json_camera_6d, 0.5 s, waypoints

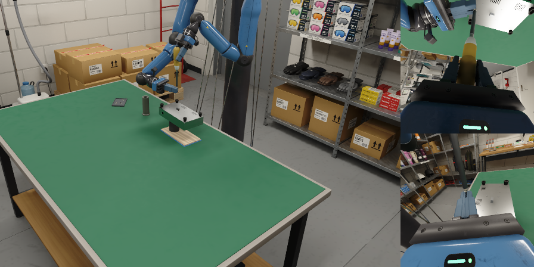R -135 -236 1986, 86 33 -38, -49 40 -77, 2. L -127 -392 1891, -50 87 2, 65 39 -66, 39. Base. Camera 965, 3 -88 -48
{"right": {"position": [-0.135, -0.236, 1.986], "rotation": [0.099, -0.856, -0.508, -0.494, 0.401, -0.772], "gripper": 0.002}, "left": {"position": [-0.127, -0.392, 1.891], "rotation": [0.578, 0.311, 0.755, 0.646, 0.390, -0.656], "gripper": 0.039}, "base": [0.000, 0.000, 0.000]}

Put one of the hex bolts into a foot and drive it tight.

{"right": {"position": [-0.135, -0.236, 1.986], "rotation": [0.100, -0.856, -0.508, -0.494, 0.401, -0.772], "gripper": 0.000}, "left": {"position": [-0.126, -0.386, 1.894], "rotation": [0.579, 0.309, 0.754, 0.646, 0.390, -0.656], "gripper": 0.000}, "base": [0.000, 0.000, 0.000]}
